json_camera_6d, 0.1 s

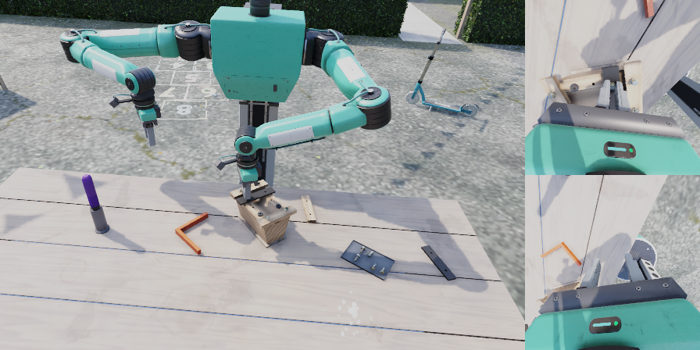R -387 -127 1244, -3 81 59, -44 -54 72, 46. L -53 63 1201, -3 80 59, -24 -58 78, 10. Base. Camera 1659, 4 -81 -59
{"right": {"position": [-0.387, -0.127, 1.244], "rotation": [-0.899, 0.233, -0.372, -0.437, -0.542, 0.718], "gripper": 0.046}, "left": {"position": [-0.053, 0.063, 1.201], "rotation": [-0.971, 0.116, -0.208, -0.236, -0.584, 0.777], "gripper": 0.010}, "base": [0.000, 0.000, 0.000]}

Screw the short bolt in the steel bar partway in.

{"right": {"position": [-0.387, -0.127, 1.244], "rotation": [-0.899, 0.233, -0.372, -0.437, -0.542, 0.718], "gripper": 0.046}, "left": {"position": [-0.053, 0.064, 1.201], "rotation": [-0.970, 0.115, -0.216, -0.242, -0.581, 0.777], "gripper": 0.007}, "base": [0.000, 0.000, 0.000]}
